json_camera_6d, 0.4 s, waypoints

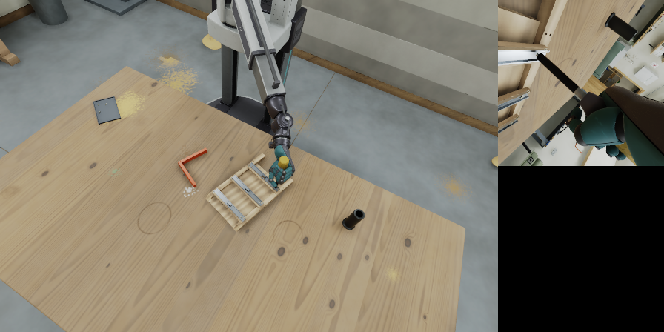R 74 61 920, -64 69 -33, 75 66 -9, 0, tips 36 64 103, 19 32 73, 5 29 74, -8 26 68, -20 28 67. Base. Camera 943, 7 -54 -84
{"arm": {"position": [0.074, 0.061, 0.920], "rotation": [-0.158, 0.308, 0.938, 0.748, 0.657, -0.090], "gripper": 0.000, "thumb": [0.036, 0.064, 0.103], "index": [0.019, 0.032, 0.073], "middle": [0.005, 0.029, 0.074], "ring": [-0.008, 0.026, 0.068], "little": [-0.020, 0.028, 0.067]}, "base": [0.000, 0.000, 0.000]}

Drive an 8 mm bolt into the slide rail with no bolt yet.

{"arm": {"position": [0.074, 0.060, 0.920], "rotation": [-0.154, 0.306, 0.940, 0.749, 0.656, -0.091], "gripper": 0.000, "thumb": [0.035, 0.066, 0.102], "index": [0.020, 0.031, 0.066], "middle": [0.005, 0.029, 0.074], "ring": [-0.008, 0.027, 0.062], "little": [-0.018, 0.028, 0.051]}, "base": [0.000, 0.000, 0.000]}
